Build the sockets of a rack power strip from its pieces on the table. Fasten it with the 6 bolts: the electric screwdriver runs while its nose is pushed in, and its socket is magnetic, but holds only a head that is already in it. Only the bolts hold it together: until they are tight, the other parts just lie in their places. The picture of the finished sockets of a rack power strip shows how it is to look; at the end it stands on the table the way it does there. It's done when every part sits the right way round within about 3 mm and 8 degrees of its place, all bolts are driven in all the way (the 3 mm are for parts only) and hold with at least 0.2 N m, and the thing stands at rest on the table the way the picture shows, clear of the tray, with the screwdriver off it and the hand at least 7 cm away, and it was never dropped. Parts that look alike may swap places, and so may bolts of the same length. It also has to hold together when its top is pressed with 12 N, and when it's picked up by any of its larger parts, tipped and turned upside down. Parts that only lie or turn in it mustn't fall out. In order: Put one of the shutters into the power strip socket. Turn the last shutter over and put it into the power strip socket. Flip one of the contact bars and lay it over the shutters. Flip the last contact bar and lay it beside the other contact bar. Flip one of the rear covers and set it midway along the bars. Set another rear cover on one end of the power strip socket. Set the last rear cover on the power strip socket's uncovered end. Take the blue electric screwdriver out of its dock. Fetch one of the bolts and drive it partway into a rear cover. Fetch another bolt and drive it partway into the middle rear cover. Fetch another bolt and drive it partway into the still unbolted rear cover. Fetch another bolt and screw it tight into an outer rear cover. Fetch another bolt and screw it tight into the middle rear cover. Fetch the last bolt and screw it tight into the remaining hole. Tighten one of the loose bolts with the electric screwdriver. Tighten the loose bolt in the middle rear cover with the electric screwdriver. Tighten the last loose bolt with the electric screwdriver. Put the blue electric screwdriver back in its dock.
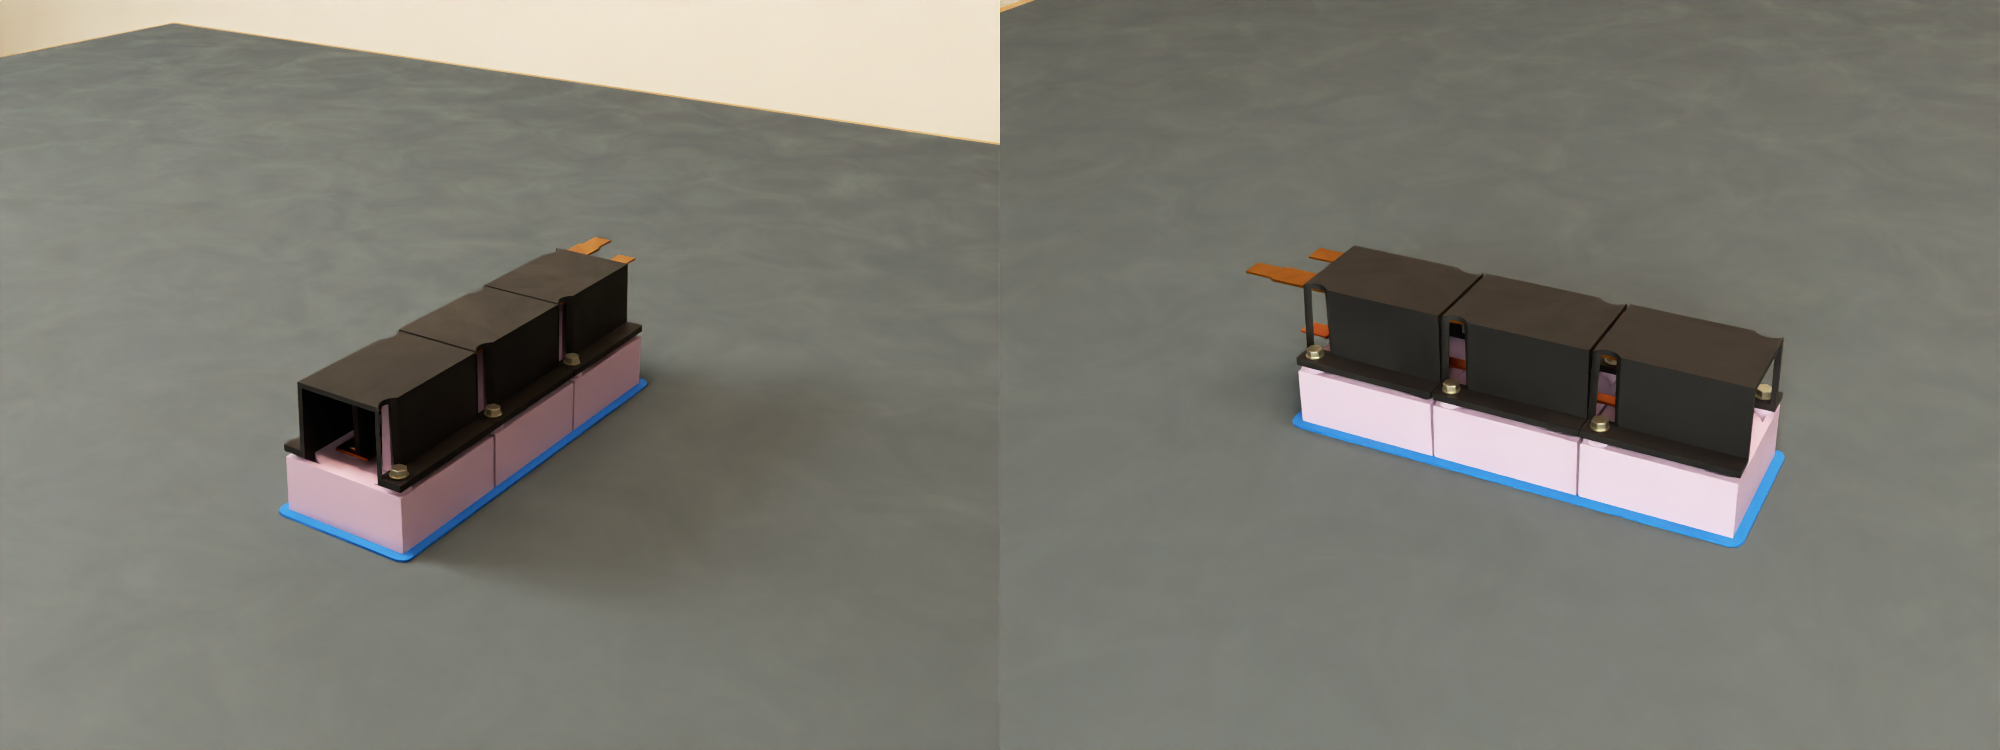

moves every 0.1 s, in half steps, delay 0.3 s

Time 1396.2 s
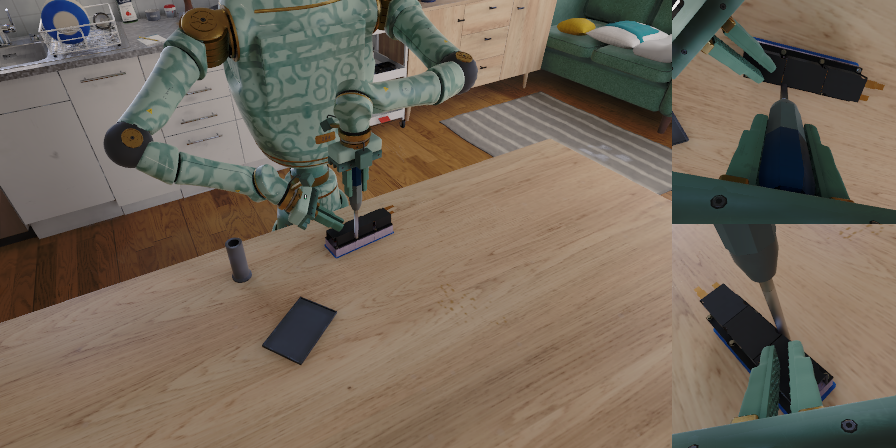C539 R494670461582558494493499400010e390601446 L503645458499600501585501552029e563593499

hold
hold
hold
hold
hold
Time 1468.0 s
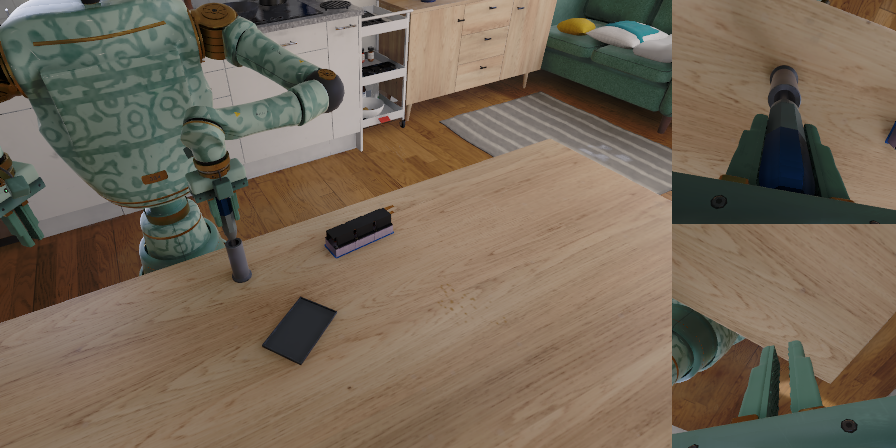C539 R359621397500600500469500405010e294535404 L432646435499600501585501552029e487594484

L500502500
hold
L500500498498500500500
hold
hold
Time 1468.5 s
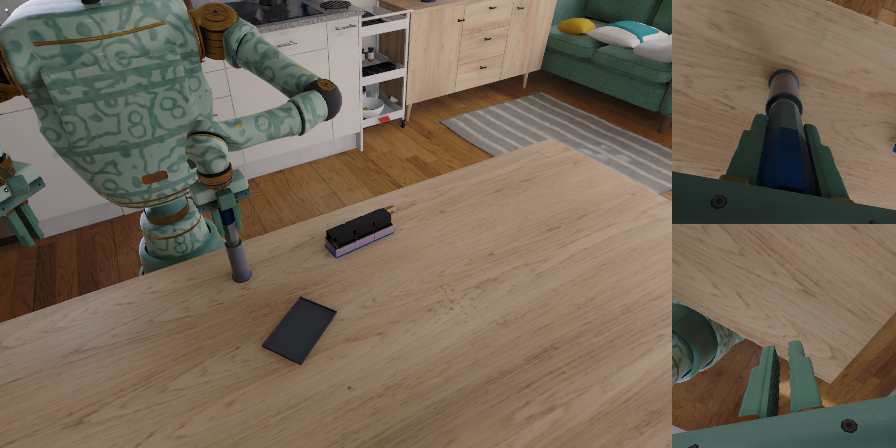C539 R359621397500600500469500405010e294535404 L432653436499600501585501552029e486600486

hold
hold
hold
hold
L500500498498500500521
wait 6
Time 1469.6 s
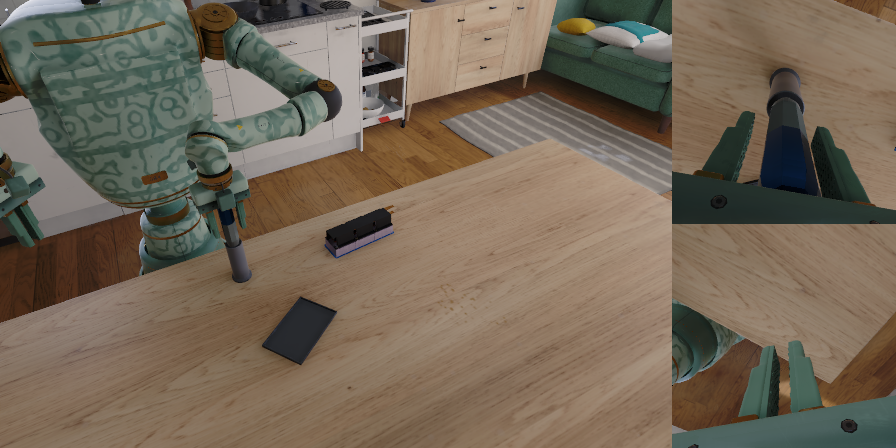C539 R359621397500600500469500405010e294535404 L432653435499600500585501552050e486600486

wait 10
L498498502
L498484502
L498466500
L500448500
L502434500
L502428502
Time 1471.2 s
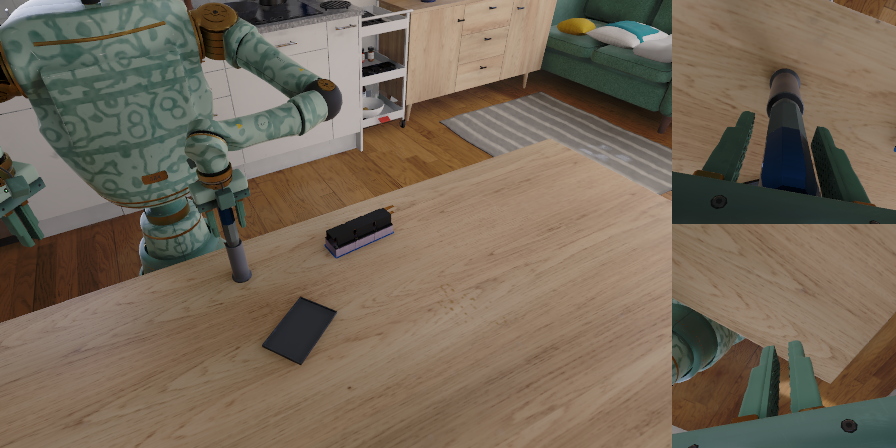C539 R359621397500600500469500405010e294535404 L432651435499600500585501552050e486599486

L500428502
L500440500
L500458500
L500478500
hold
